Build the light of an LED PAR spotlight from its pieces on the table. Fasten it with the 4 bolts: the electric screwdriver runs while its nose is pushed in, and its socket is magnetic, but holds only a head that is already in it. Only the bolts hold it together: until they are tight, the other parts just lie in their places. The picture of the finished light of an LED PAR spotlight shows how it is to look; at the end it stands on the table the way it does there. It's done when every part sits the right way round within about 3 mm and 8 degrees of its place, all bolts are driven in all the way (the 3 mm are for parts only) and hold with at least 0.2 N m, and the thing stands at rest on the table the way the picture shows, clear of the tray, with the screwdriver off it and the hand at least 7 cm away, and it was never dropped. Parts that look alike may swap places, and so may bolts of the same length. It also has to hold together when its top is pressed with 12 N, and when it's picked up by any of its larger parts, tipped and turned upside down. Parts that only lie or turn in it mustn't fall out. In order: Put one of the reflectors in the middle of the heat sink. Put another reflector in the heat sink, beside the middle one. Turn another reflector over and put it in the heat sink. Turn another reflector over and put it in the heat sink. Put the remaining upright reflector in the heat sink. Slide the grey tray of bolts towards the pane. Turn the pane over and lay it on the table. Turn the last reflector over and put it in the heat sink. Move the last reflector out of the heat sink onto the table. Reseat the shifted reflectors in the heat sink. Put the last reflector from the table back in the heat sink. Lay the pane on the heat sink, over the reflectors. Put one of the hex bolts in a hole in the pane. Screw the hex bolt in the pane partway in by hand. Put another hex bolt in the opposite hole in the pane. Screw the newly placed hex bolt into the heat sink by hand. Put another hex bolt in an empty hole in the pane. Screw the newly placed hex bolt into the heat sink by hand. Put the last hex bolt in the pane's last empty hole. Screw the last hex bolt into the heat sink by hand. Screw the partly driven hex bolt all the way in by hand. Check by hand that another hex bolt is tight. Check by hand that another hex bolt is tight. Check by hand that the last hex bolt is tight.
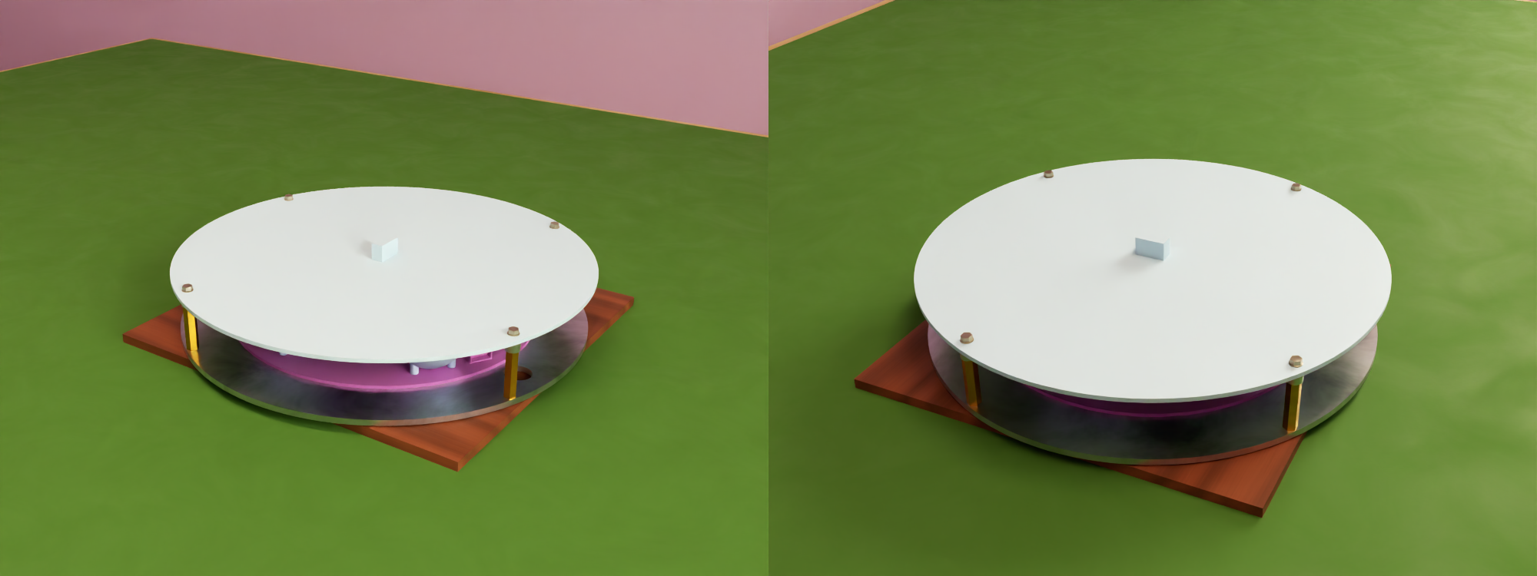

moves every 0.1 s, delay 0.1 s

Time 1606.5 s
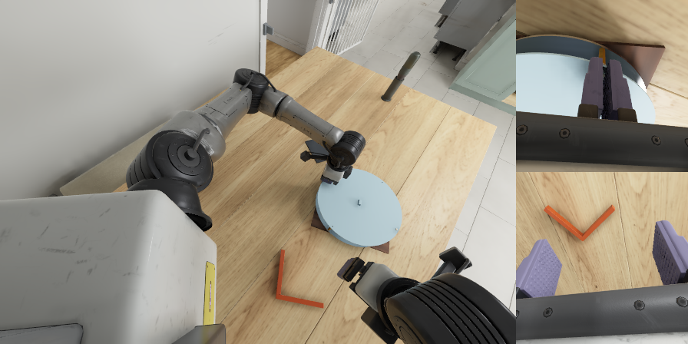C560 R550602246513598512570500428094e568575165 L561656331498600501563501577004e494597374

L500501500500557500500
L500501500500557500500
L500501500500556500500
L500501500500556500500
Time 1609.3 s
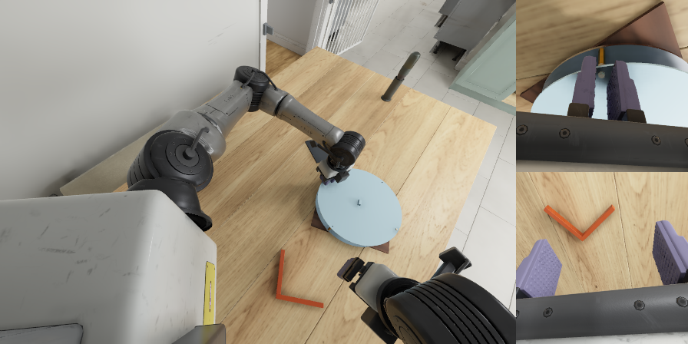C560 R550602246513598512570500428094e568575165 L561656331498600501583501556015e494596374

L500500500500444500500
L500500500500444500500
L500500500500444500500
L500500500500444500500
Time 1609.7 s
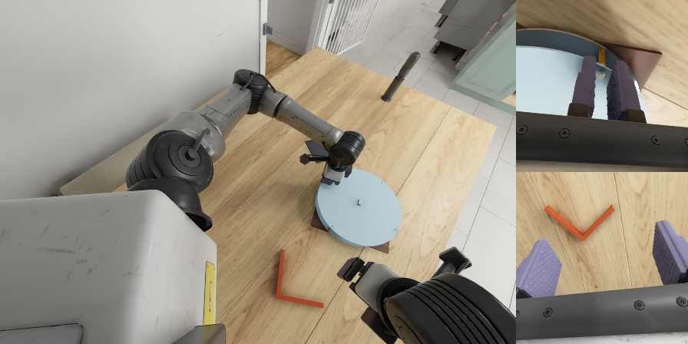C560 R550602246513598512570500428094e568575165 L561656331498600500517500599015e494598374

L500500499500444500500
L500500500500444500500e500503500
L500500500500444500500
L500500501500444500500
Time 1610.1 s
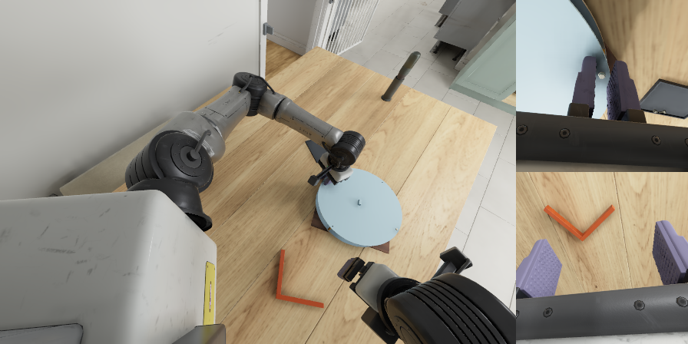C560 R550602246513598512570500428094e568575165 L561655331499600499441500580015e493599374

L500500500500444500500
L500500499500444500500
L500500500500443500500
L500500500500444500500
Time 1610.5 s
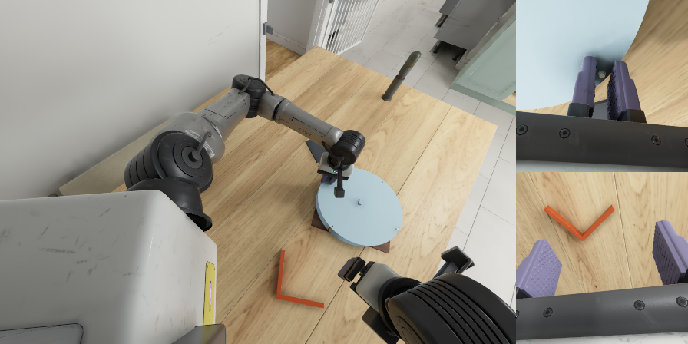C560 R550602246513598512570500428094e568575165 L561655330500600499401500513015e492602373

L500501500500445500500
L500500500500462500500
L500500500500483501500
L500500500
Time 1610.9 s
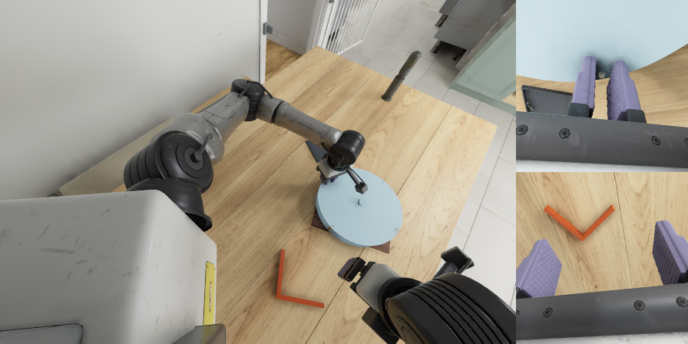C560 R550602246513598512570500428094e568575165 L562655330500600499408500460015e492604372

hold
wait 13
L500500500500500500484
hold
hold
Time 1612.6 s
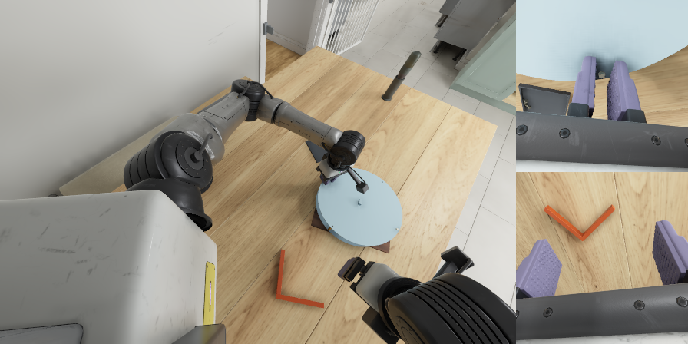C560 R550602246513598512570500428094e568575165 L562655330500600499408499460015e492604372

hold
hold
hold
L500500500500504500500
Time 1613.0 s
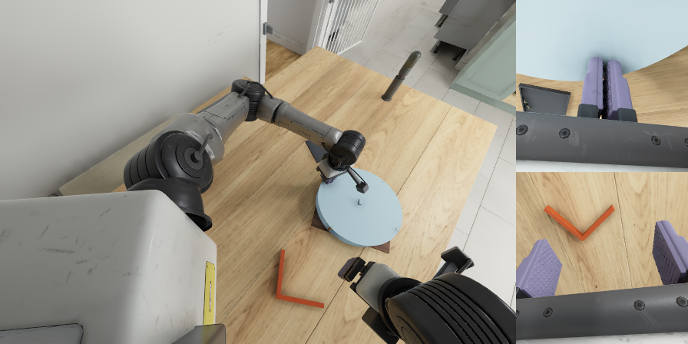C560 R550602246513598512570500428094e568575165 L562655330500600499408499460005e492604372

L500500500500522500500
L500500500500543500500
L500500499500554500500
L500500499500556500500e502491502
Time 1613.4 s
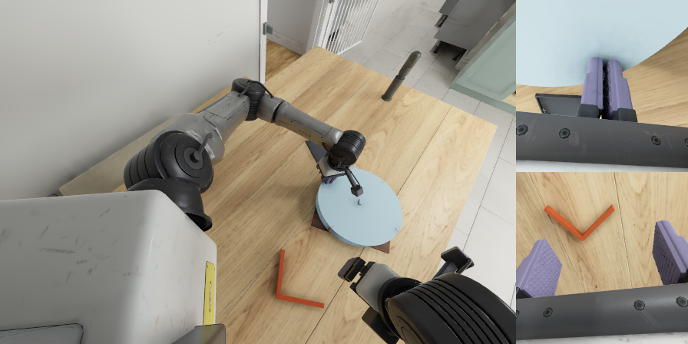C560 R550602246513598512570500428094e568575165 L561655330499600499400499499005e492603373

L500500499500556500500
L500500500499556500500
L500500500499556500500
L500500500500556500500
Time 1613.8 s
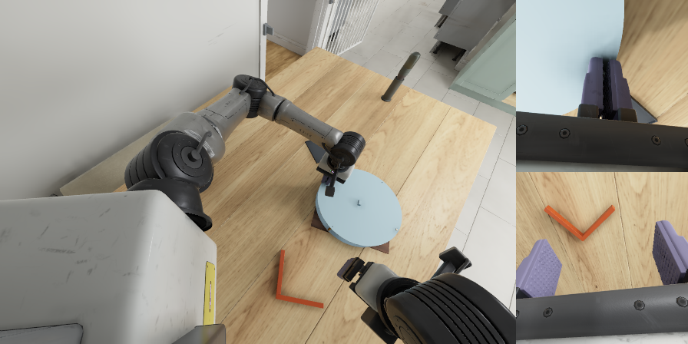C560 R550602246513598512570500428094e568575165 L561656330498600499430500571005e493600373

L500500500500556500500
L500500500500556500500
L500500500500556500500
L500500500500556500500
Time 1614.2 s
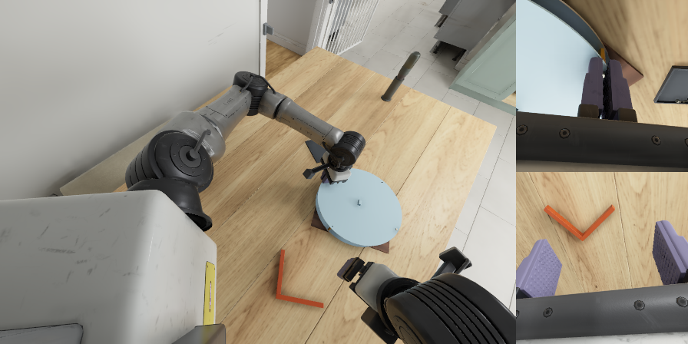C560 R550602246513598512570500428094e568575165 L561656331498600500503500600005e494598374

L499500500500556500500
L499500500500556500500
L500500500500556500500
L500500500500557500500
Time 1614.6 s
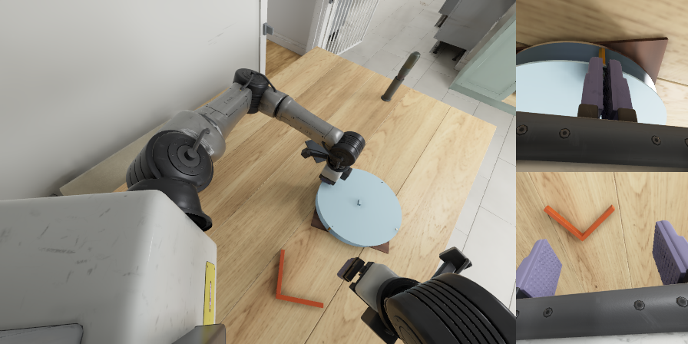C560 R550602246513598512570500428094e568575165 L561656331499600501574500567005e494597374

L500500500500557500500
L500500500500556501500
L500500500500556501500
L500500500500556500500e502493502
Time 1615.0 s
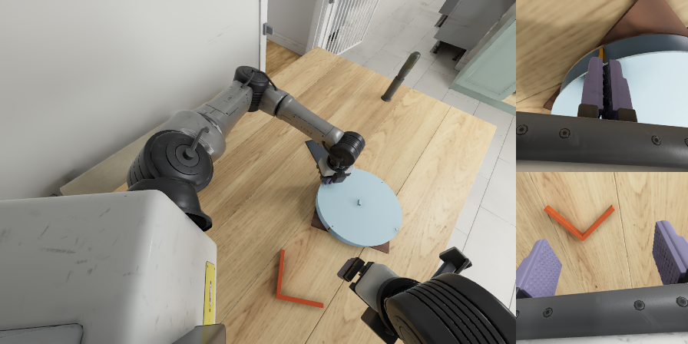C560 R550602246513598512570500428094e568575165 L562656331499600502600501493005e495595374

L500500500500556500500
L500500500500556500500
L500500500500556500500
L500500501500557500500
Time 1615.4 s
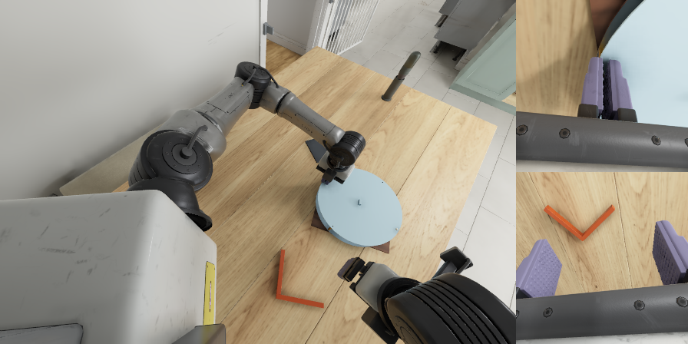C560 R550602246513598512570500428094e568575165 L562656331500600501564501423005e495593375

L500500500500557500500
L500500500500552500515
L500500500500534500511
hold
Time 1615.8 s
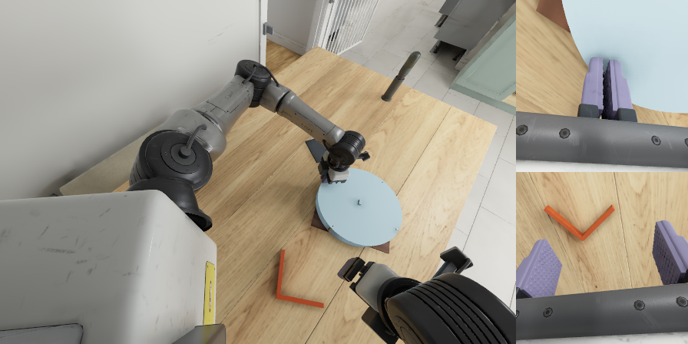C560 R550602246513598512570500428094e568575165 L562656330501600500494500400005e496592375

hold
hold
hold
L500500500500496500500
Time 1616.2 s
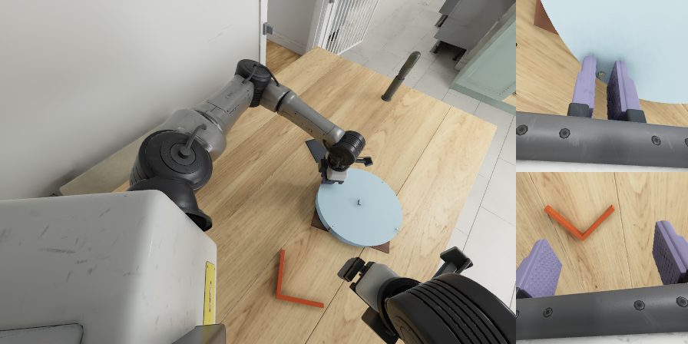C560 R550602246513598512570500428094e568575165 L562656330501600500489500401016e496592375

L500500500500478500500
L500500500500458500500
L500500500500446500500
L500500500500444500500
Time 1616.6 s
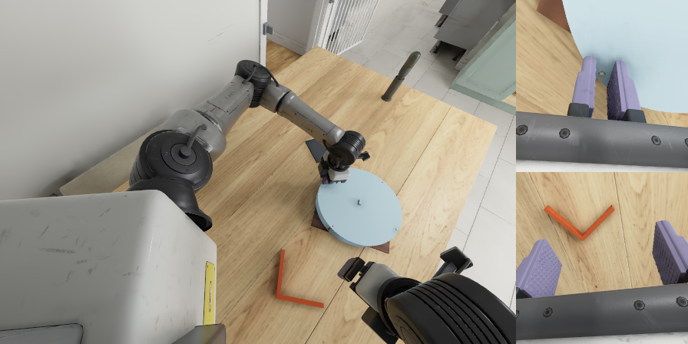C560 R550602246513598512570500428094e568575165 L562656331501600501528500404016e495593375

L500500500500444500500
L500500500500443500500e500501500
L500500500500443500500
L500500500500444500500
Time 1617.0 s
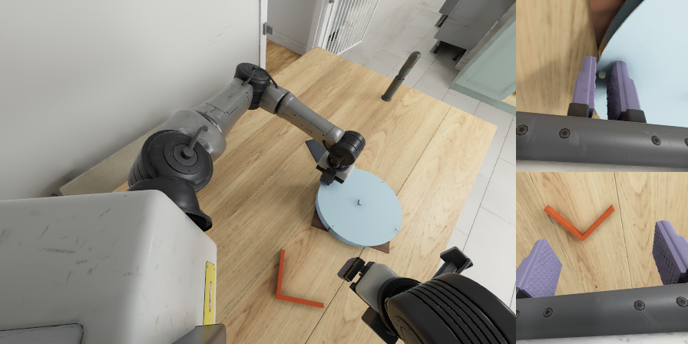C560 R550602246513598512570500428094e568575165 L562655331500600502589501454016e495594375

L500500499500444500500
L500500499500444500500
L500500500500444500500
L500500500500443500500
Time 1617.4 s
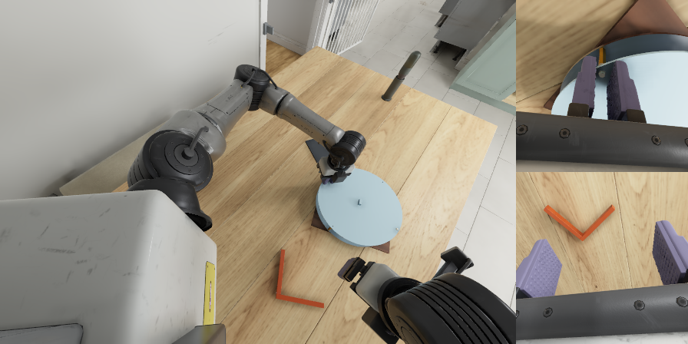C560 R550602246513598512570500428094e568575165 L561655331499600501595501533016e494596374

L500500500500444500500
L500500500500444500500
L500500500500444500500
L500500500500444500500e499501499
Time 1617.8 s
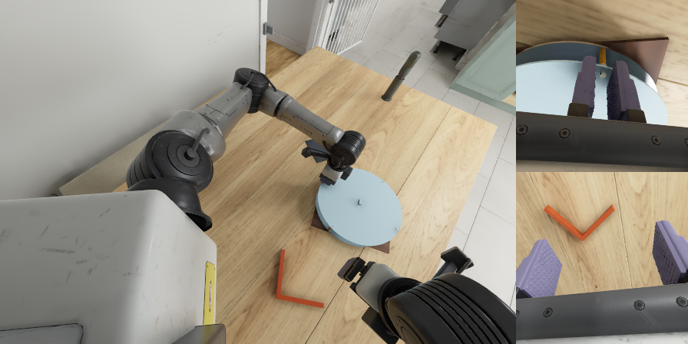C560 R550602246513598512570500428094e568575165 L561655331498600500542501591016e494598374

L500500500500444500500
L500500501500444500500
L500501500500443500500
L500500500500443500500
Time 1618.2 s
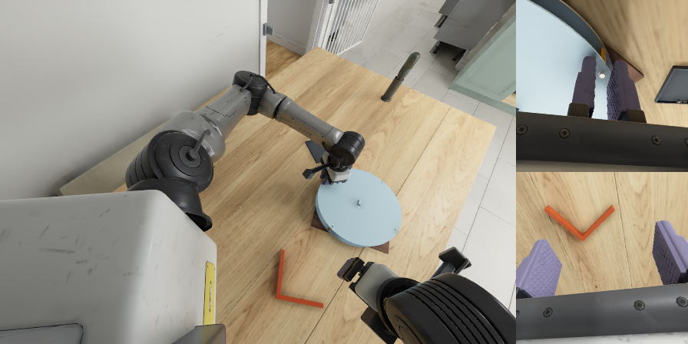C560 R550603246513598512570500428094e568575165 L561656331498600499464500593016e493600374

L500500500500444500500
L500500500500444500500
L500500500500444500500
L500500500500444501500
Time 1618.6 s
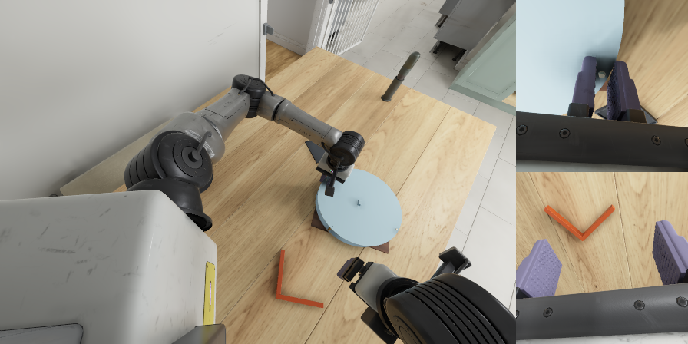C560 R550602246513598512570500428094e568575165 L561656330499600498407500538016e492602373

L500500500500444501500
L500500500500447500500e500504499
L500500500501466500500
L500500500
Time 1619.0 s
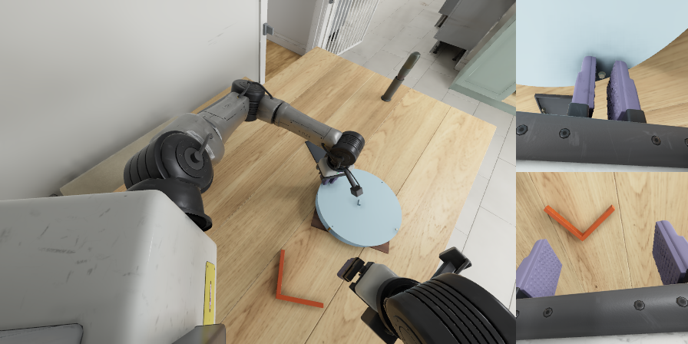C560 R550602246513598512570500428094e568575165 L562656330500600499407500464016e492604372

L500500499500498500500
hold
L500500500
hold
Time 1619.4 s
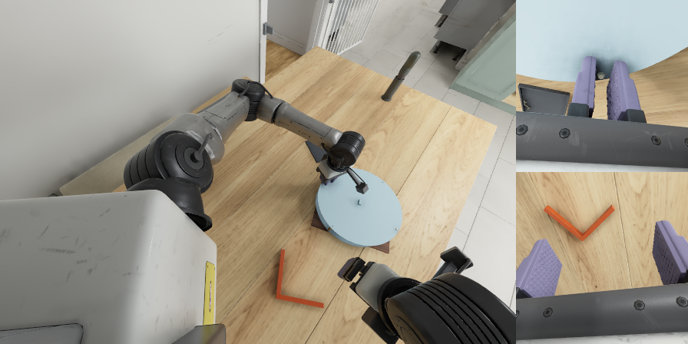C560 R550602246513598512570500428094e568575165 L562656330500600499409500460016e492604372

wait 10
L500500500500500500484
hold
hold
hold
hold
hold
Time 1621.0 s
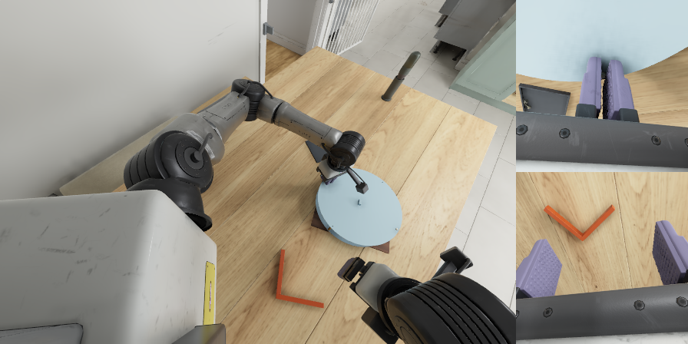C560 R550602246513598512570500428094e568575165 L562656330500600499408500460005e492604372

L500500500500501500500
L500500500500516500500
L500500500500538500500
L500500500500552500500
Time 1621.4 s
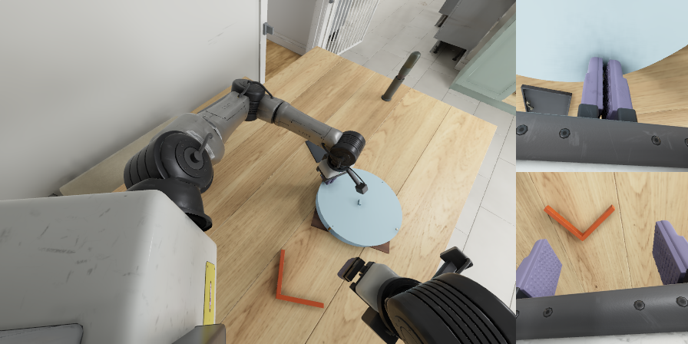C560 R550602246513598512570500428094e568575165 L562656330500600499403500474005e492603372

L500500500500555500500
L500500500500555500500
L500500501500556500500
L500500501500556500500
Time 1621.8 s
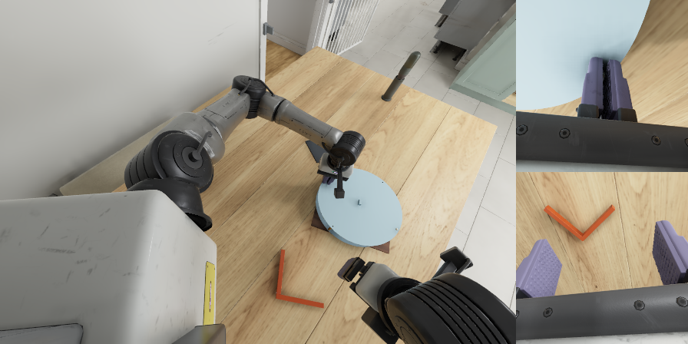C560 R550602246513598512570500428094e568575165 L561656330499600499414500551005e493601373

L500500501500556500500
L500500500500556500500
L500500500500556500500
L500500500500556500500
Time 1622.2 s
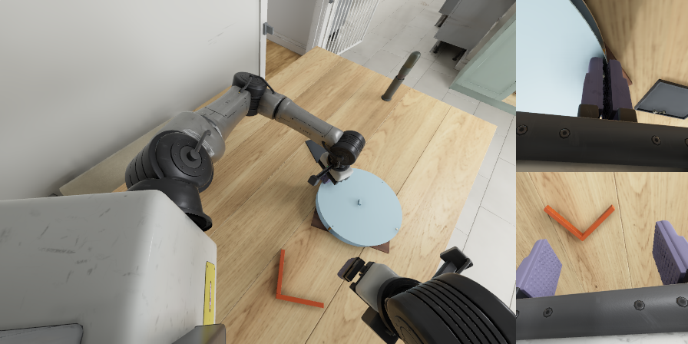C560 R550602246513598512570500428094e568575165 L561656331498600499477500597005e493599374

L500500500500557500500
L500500500500556500500e502492502
L500501500500556500500
L500501500500556500500
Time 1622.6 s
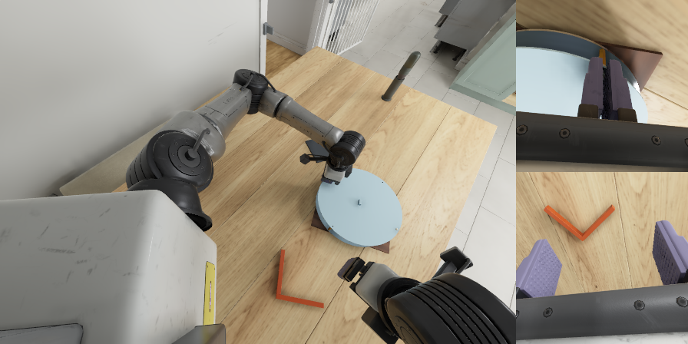C560 R550602246513598512570500428094e568575165 L561656331498600501554501584005e494596374

L500501500500556500500
L500500500500557500500
L500500500500556500500
L500500500500556500500
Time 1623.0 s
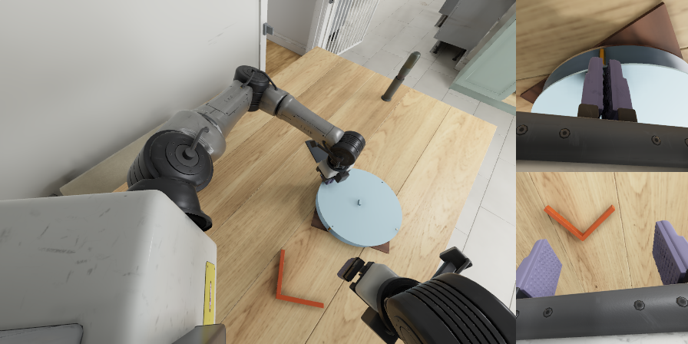C560 R550602246513598512570500428094e568575165 L562656331499600501598501519005e495595375

L500500500500556500500
L500500500500556500500
L500501500500556500500
L500501500500556500500
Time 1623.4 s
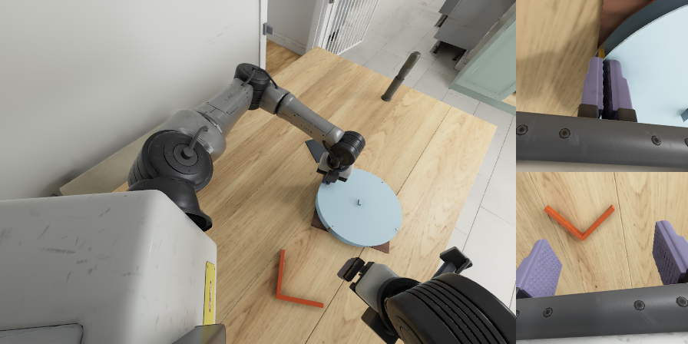C560 R550602246513598512570500428094e568575165 L562656331500600501582501443005e495594375

L500501500500557500500
L500501500500556500500
L499501500500555500515
L499501500500540500511
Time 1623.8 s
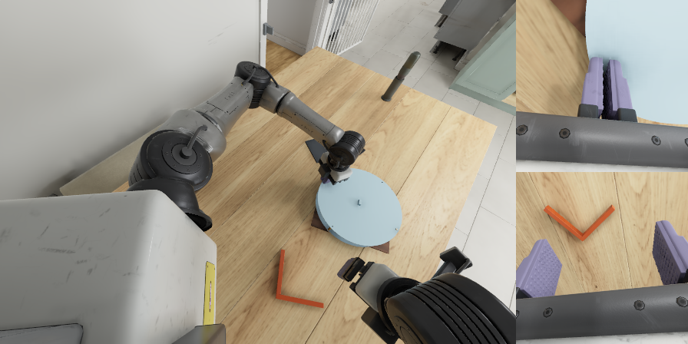C560 R550602246513598512570500428094e568575165 L562656331501600500516500401005e495592375

L499501500501519500500
hold
hold
hold
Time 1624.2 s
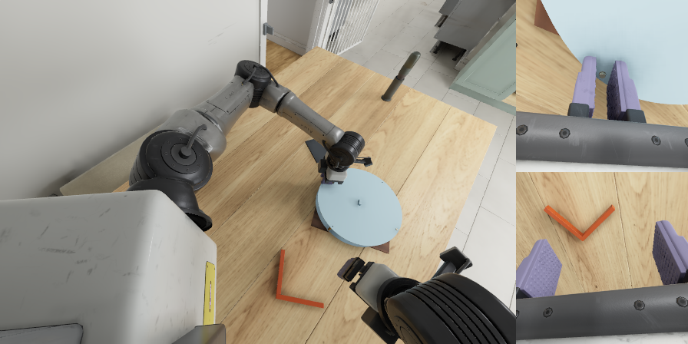C560 R550602246513598512570500428094e568575165 L562656330501600501489501401015e495592375

hold
L500500500500484500500e501497500
L501500500500462500500
L501500501500448500500
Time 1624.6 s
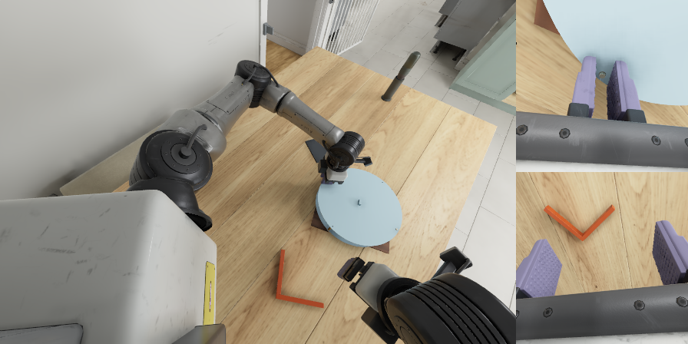C560 R550602246513598512570500428094e568575165 L562656330501600501504501400016e496592375

L500500500499444500500
L500500500499444500500
L501500500500444500500
L501500500500444500500
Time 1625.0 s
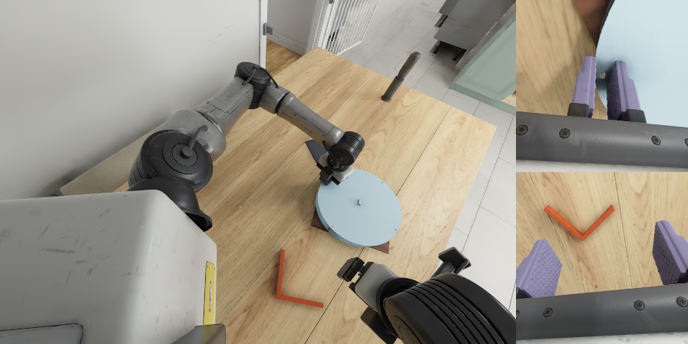C560 R550603246513598512570500428094e568575165 L562656331500600501574501433016e495594375

L500499500500444500500
L499499500500444500500
L499500500500444500500
L500500500500444500500
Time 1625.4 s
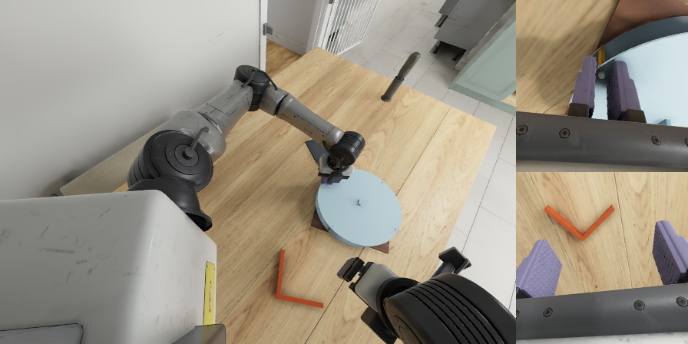C560 R550603246513598512570500428094e568575165 L562656331499600501600501507016e494596374

L500500500500444500500e500501500
L501500500500444500500
L500500500500444500500
L500500500500443500500
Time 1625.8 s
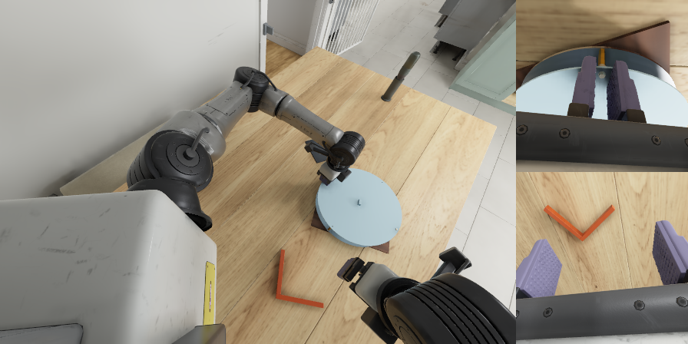C560 R550602246513598512570500428094e568575165 L561656331498600501564501576016e494597374

L499500500500443500500
L500500500500444500500
L500500499500444500500
L500500499500444500500
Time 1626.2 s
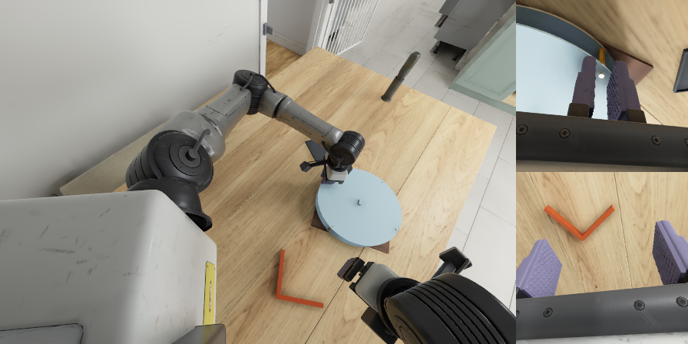C560 R550602246513598512570500428094e568575165 L561656331498600500489500599016e493599374

L500500500500444500500
L500500501500444500500
L500500500500444500500e500503499
L500500500500444500500
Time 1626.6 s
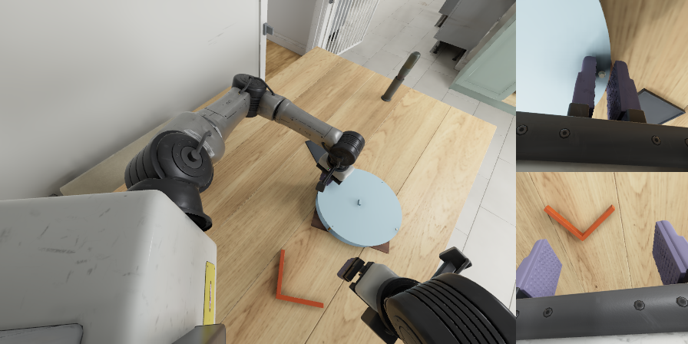C560 R550602246513598512570500428094e568575165 L561656330499600499421500561016e493601373

L500500500500444500500
L500500500500444500500
L500500500500445500500
L500500500500460500500
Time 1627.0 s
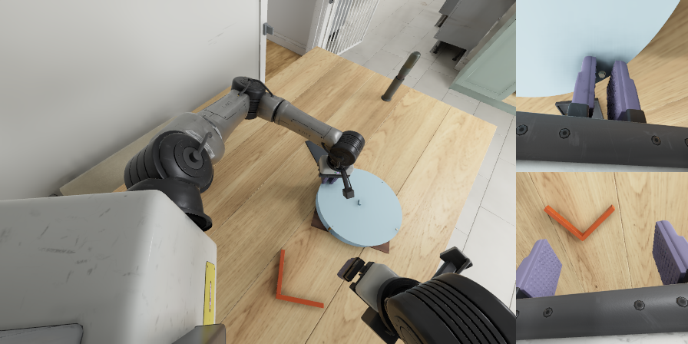C560 R550602246513598512570500428094e568575165 L562656330500600499401500485016e492603372

L500500500500481501500
hold
L500500500500500500500
hold
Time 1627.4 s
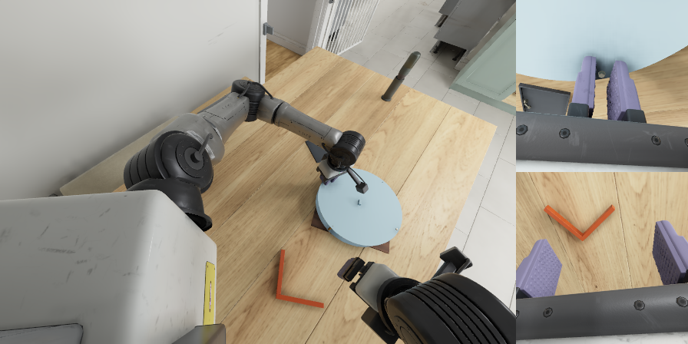C560 R550602246513598512570500428094e568575165 L562656330500600499408499460016e492604372

hold
hold
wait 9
L500500500500500500484
hold
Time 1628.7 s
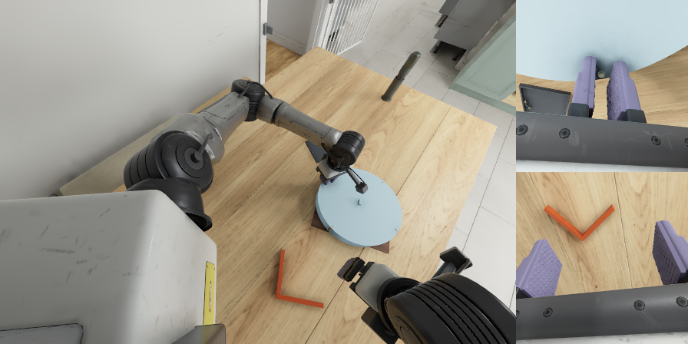C560 R550602246513598512570500428094e568575165 L562656330500600499408500460016e492604372

hold
hold
hold
hold
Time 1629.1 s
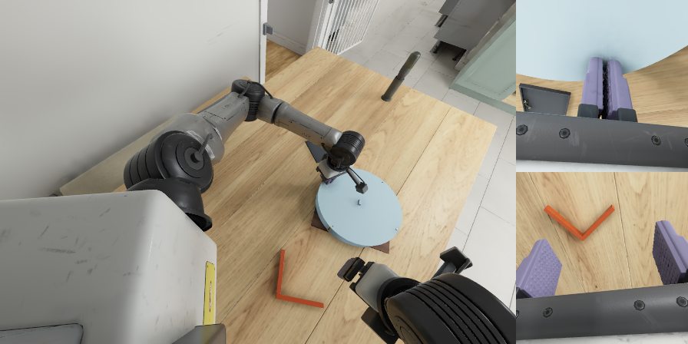C560 R550602246513598512570500428094e568575165 L562656330500600499408500460005e492604372

L500500500500512500500
L500500500500533500500
L500500500500550500500
L500500500500556500500
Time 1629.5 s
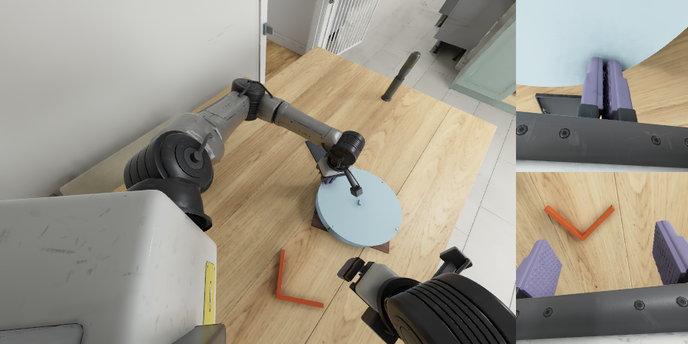C560 R550602246513598512570500428094e568575165 L561656330500600499400500499005e492603373

L500500500500556500500
L500500500500556500500
L500500500500556500500
L500500500500556500500
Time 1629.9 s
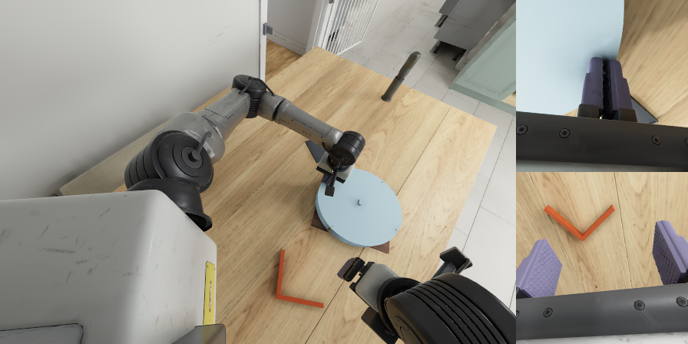C560 R550602246513598512570500428094e568575165 L561656330499600499430500572005e493601373

L500500500500556500500e502492502
L499500500500557500500
L499500500500556500500
L499500500500556501500
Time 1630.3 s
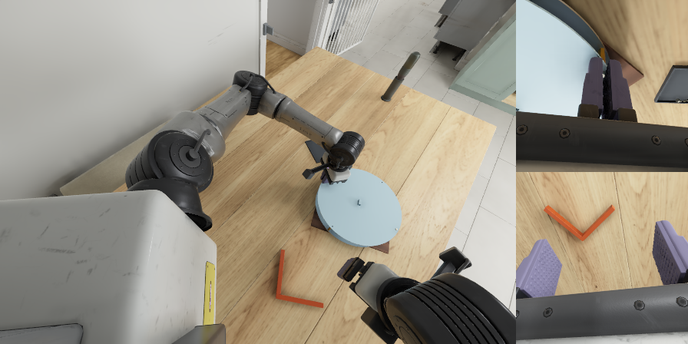C560 R550602246513598512570500428094e568575165 L561656331499600500504500600005e493598374

L499500500500556501500
L499500500500557501500
L499500500500556500500
L499500500500556500500
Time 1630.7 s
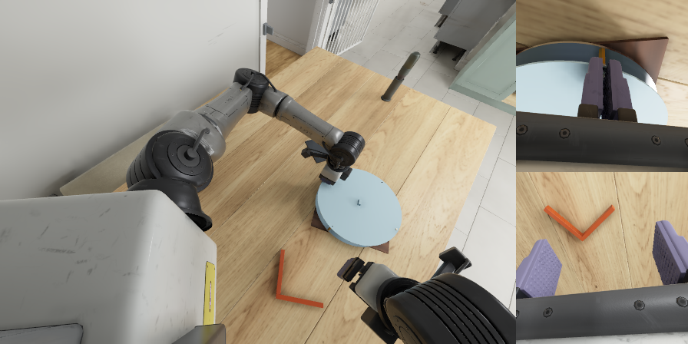C560 R550602246513598512570500428094e568575165 L561656331499600501575500567005e494597374

L499500500500556500500
L500500500500556501500
L500500500500556501500
L500500501500556500500
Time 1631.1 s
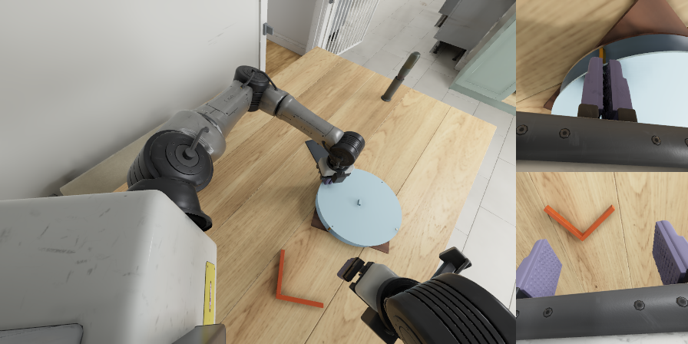C560 R550602246513598512570500428094e568575165 L562656331499600501600501493005e495595374

L500500501500556500500
L500500500500557500500
L500500500501557500500
L500500500500556500500e503493501
